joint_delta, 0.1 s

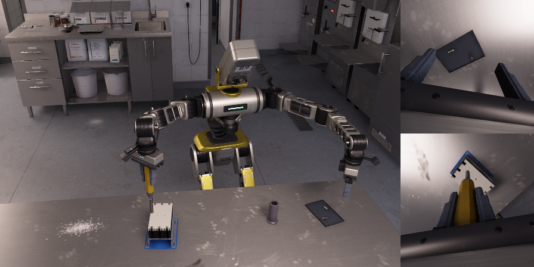R joints 107 41 -78 32 -104 113 40, 534 -476 1070, 0 -1 -100, -77 -63 0, 28. L joints 92 30 -84 44 -94 96 67, 600 308 930, 0 0 -100, 80 -59 0, 100. Torso joints 343. Base. Camera 1625 -582 1864, -84 23 -49, 26 97 0

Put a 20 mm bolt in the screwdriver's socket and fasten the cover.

R501499500500500501500472 L500502500502500499501501 B500500500
